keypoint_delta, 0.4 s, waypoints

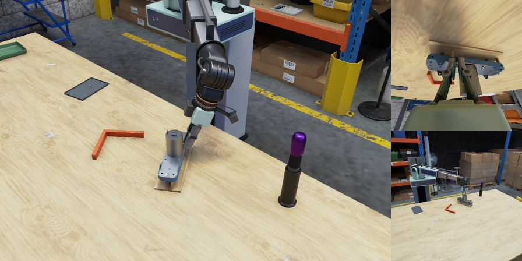R -20 688 905, -34 94 -4, 10 -1 -100, 6. Base. Camera 753, 0 58 81, 100 0 0

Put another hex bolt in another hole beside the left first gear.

R495502501502500492501500503 B500500500
